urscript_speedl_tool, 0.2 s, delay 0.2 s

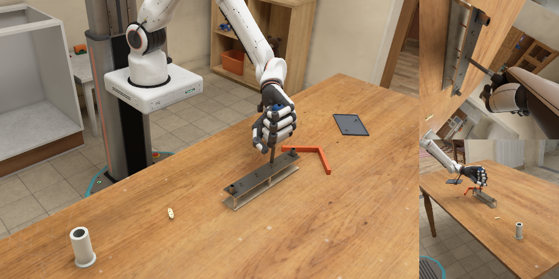R 124 549 827, -68 19 -71, 74 18 -65, 0, tips 49 92 145, 29 60 90, 7 56 92, -14 51 84, -31 49 80. Base. Camera 717, 1 55 84, 100 -1 0

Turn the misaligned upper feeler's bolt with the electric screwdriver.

speedl(in_tool([0.012, -0.046, -0.010, 0.54, 0.12, 0.10]), a=5)
rq_move(255)
set_thumb([0.000, 0.000, 0.000])
set_index([0.000, 0.000, 0.000])
set_middle([0.000, 0.000, 0.000])
set_ring([0.000, 0.000, 0.000])
set_little([0.000, 0.000, 0.000])
set_base([0.000, 0.000, 0.00])
